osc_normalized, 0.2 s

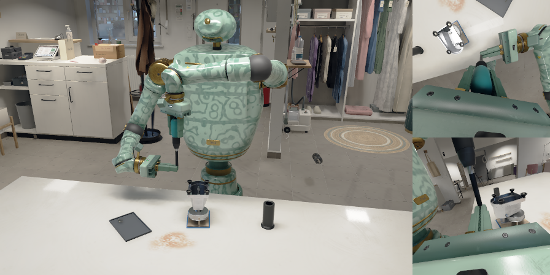R 362 -113 149, 0 100 -1, 100 0 0, 2. L 362 -103 293, 0 -1 -100, -50 -87 0, 34. Base. Camera 1554 244 735, -92 -18 -35, -19 98 0

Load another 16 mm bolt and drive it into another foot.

[0.000, 0.000, 0.000, 0.000, 0.000, 0.000, 1.00, 0.001, 0.002, 0.014, 0.000, 0.000, 0.000, 0.56, 0.000, 0.000, 0.000]
